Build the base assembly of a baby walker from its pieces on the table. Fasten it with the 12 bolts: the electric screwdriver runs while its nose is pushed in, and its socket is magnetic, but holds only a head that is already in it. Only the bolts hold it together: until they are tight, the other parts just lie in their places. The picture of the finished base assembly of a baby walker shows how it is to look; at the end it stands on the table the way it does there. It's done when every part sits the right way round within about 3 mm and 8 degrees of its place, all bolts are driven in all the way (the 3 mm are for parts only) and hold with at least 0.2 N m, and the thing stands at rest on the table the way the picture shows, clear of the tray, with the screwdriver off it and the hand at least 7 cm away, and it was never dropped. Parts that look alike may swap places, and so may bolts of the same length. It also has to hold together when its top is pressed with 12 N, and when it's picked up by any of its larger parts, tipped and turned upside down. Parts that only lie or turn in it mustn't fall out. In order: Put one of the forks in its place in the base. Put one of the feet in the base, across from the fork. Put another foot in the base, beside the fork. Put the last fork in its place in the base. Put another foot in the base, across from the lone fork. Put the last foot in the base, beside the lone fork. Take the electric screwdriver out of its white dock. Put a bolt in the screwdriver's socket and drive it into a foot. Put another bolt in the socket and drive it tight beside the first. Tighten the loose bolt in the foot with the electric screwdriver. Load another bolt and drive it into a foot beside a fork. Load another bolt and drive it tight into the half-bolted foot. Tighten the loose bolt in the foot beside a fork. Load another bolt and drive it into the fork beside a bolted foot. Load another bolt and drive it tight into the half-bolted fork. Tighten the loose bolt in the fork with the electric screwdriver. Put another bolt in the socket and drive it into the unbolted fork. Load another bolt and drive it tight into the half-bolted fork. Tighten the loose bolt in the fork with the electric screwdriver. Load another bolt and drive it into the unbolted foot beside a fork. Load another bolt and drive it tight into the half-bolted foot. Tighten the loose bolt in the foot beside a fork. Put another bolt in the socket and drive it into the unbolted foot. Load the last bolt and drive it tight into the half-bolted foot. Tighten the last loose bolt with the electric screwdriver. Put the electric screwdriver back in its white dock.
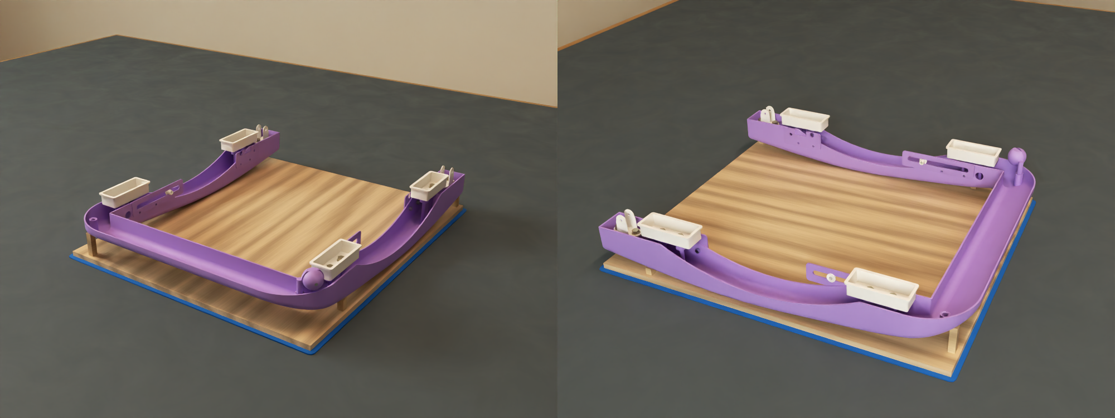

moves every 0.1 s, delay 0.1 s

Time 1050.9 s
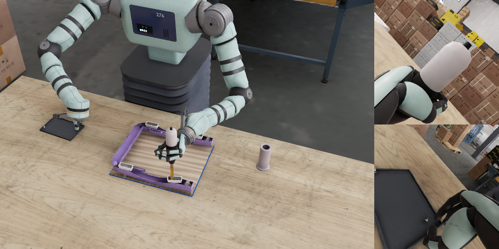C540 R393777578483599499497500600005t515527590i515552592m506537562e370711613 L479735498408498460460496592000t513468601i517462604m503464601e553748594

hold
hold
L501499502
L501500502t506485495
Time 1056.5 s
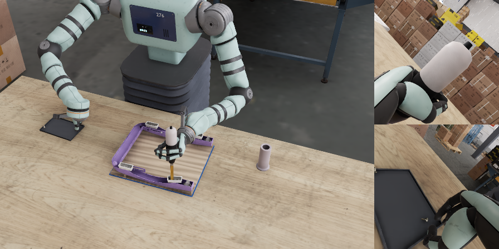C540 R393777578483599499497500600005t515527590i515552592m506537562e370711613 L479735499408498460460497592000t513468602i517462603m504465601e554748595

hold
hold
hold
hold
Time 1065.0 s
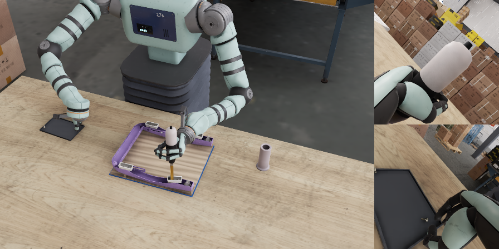C540 R393777578483599499497500600005t515527590i515552592m506537562e370711613 L479735499408498460460497592000t513468602i517462604m504465601e554748595

hold
hold
hold
hold
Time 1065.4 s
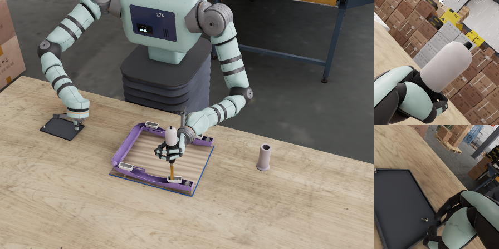C540 R393777578483599499497500600005t515527590i515552592m506537562e370711613 L479735499408498460460496592000t513468602i517462604m504465601e554748595

hold
hold
hold
hold
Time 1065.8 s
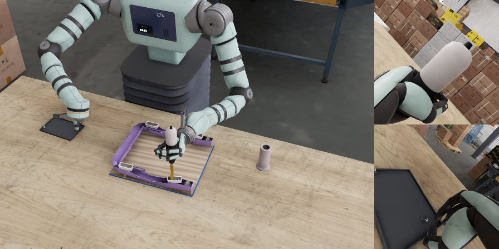C540 R393777578483599499497500600005t515527590i515552592m506537562e370711613 L479735499408498460460497592000t513468602i517462603m504465601e554748595

hold
hold
hold
hold
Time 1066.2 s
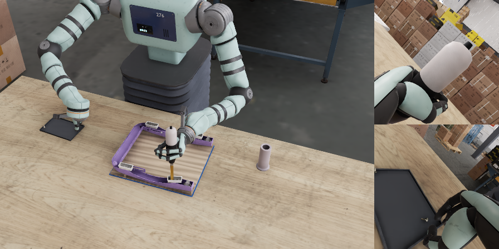C540 R393777578483599499497500600005t515527590i515552592m506537562e370711613 L479735499408498460460496592000t513468602i517462603m504465601e554748595

hold
hold
hold
hold
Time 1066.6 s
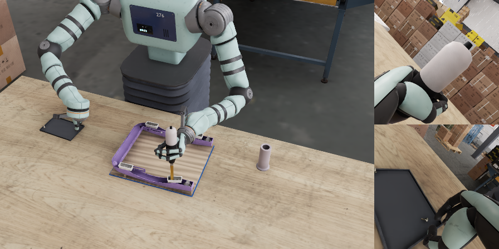C540 R393777578483599499497500600005t515527590i515552592m506537562e370711613 L479735499408498460460496592000t513468602i517462603m504465601e554748595

hold
hold
hold
hold
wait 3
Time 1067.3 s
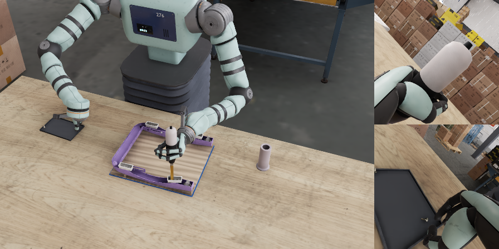C540 R393777578483599499497500600005t515527590i515552592m506537562e370711613 L479735499408498460460496592000t513468602i517462603m504465601e554748595

hold
hold
hold
hold
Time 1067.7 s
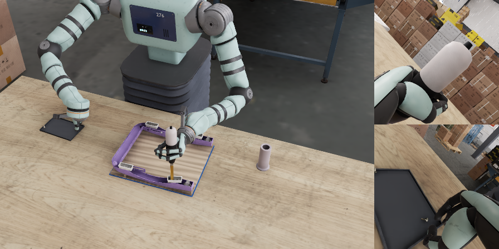C540 R393777578483599499497500600005t515527590i515552592m506537562e370711613 L479735499408498460460496592000t513468602i517462603m504465601e554748595

hold
Rt500501500i500499500
R500496501t500503499i500497499m500500499
R501493500499499500500t500504498i500496498m500500497
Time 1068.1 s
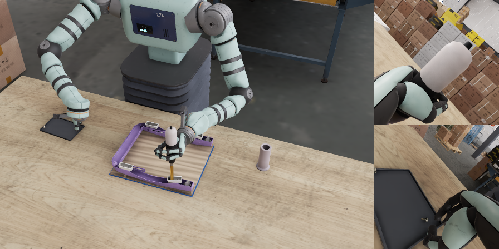C540 R393777578483599499497500600004t515527590i515551592m506537562e370711613 L479735499408498460460496592000t513468602i517462603m504465601e554748595

R505491498498496501500e501491494
R510490495497493501500t500500501i500501501m500500502
R515488491495490501500m500500502
R519488489494488501500
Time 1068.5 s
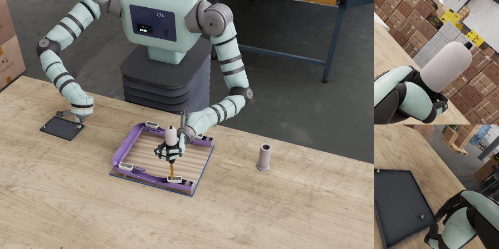C540 R396773576482598494489504599000t515530590i515549591m506536561e370708612 L479735499408498460460497592000t513468602i517462603m504465601e554748595

R522488488493486502500m499500501
R523488487492484502500t500499500
R523489486492484501500
R524490486492484501500
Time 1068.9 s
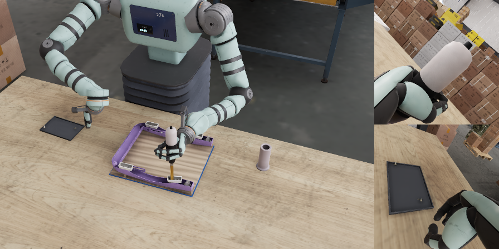C540 R406768569482596479467514593002t515529590i515550592m505536562e375706607 L479735499408498460460496592000t513468602i517462603m504465601e554748595

R524490486492484502500e514493487
R523491487492484502500
R524492488492484502500
R524492488491484502500
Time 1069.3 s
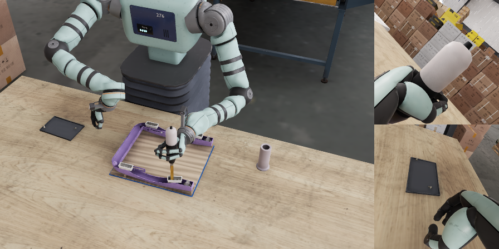C540 R417765562487592464445523580002t515528590i515550592m505536562e381705602 L479735498408498460460496592000t513468602i517462603m504465601e554748594

R523492487491484501500 L500499502
R522493487492484501500
R522493487492484502500e513500495
R522492486491484502500
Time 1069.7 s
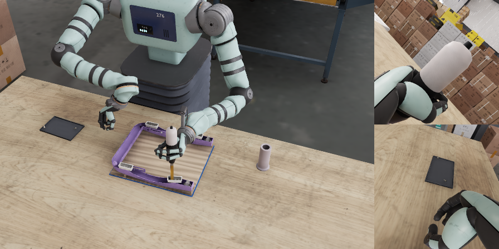C540 R428762555495587451426530561002t515528590i515551592m505536562e387707600 L479735499408498460460496592000t513468602i517462603m504465601e554748595

R522492486491484501500
R522493487492484501500
R522492487492484502500
R523492487491484502500
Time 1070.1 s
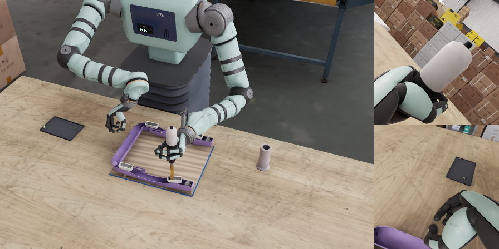C540 R438759548506580441413534537002t515528590i515551592m505536562e392708598 L479735499408498460460496592000t513468602i517462603m504465601e554748595

R523494488491484501500
R522494487491484501500
R521494486491484501500
R521495486492484502500
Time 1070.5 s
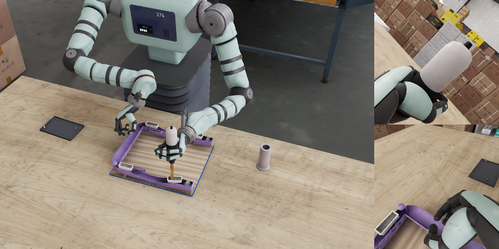C540 R450756540521572433406534507002t515528590i515551592m505536562e398711598 L479735499408498460460496592000t513468602i517462603m504465601e554748595

R521496486492483502500
R521496485491484501500
R521495485491484501500
R521496486492484501500
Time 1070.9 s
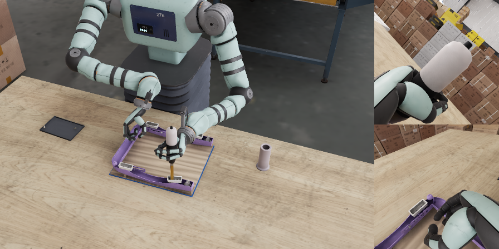C540 R459754534534565432406531483002t515528590i515551592m505536562e400710596 L479735499408498460460496592000t513468602i517462603m504465601e554748595

R518497488493486501500
R514497491495489501500
R509498494496492500500
R505498497498495500500
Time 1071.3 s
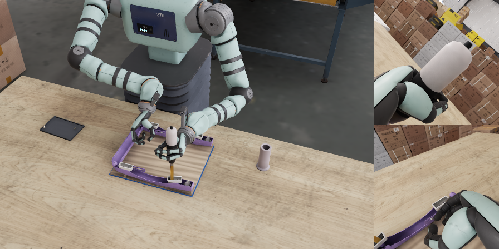C540 R467753529545560434411526463002t515528590i515551592m505536562e403706594 L479735499408498460460496592000t513468602i517462603m504465601e554748595

R501498499499498500500
hold
hold
hold
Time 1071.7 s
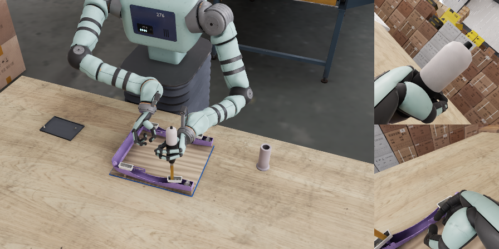C540 R468753528547559434412526460002t515528590i515551592m505536562e403706594 L479735499408498460460496592000t513468602i517463603m504465601e554748595

hold
hold
hold
hold
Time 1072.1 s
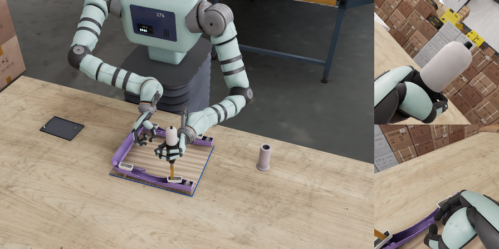C540 R468753528547559434412526460002t515528590i515551592m505536562e403706594 L479735499408498460460496592000t513468602i517463603m504465601e554748595

hold
hold
hold
hold
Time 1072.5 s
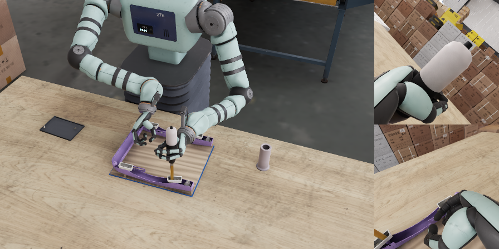C540 R468753528547559434412526460002t515528590i515551592m505536562e403706594 L479735499408498460460496592000t513468602i517463603m504465601e554748595

hold
hold
hold
hold
